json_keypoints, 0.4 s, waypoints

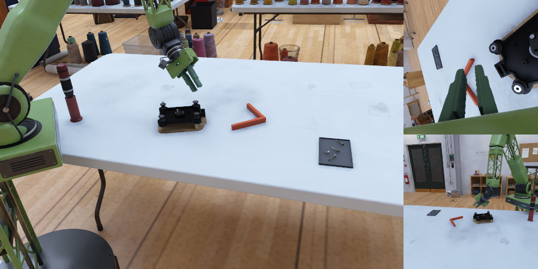R 667 2 135, 22 -71 -67, -58 46 -68, 16. Base. Camera 283 -1081 653, 29 80 -52, 93 -37 -7
{"arm": {"points": [640.3, 87.2, 215.0, 677.1, -6.4, 147.1, 656.3, 10.2, 122.6]}, "base": [0.0, 0.0, 0.000]}

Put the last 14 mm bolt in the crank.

{"arm": {"points": [678.5, 78.0, 215.6, 694.5, -25.7, 154.8, 688.0, -4.0, 126.6]}, "base": [0.1, 0.0, 0.000]}
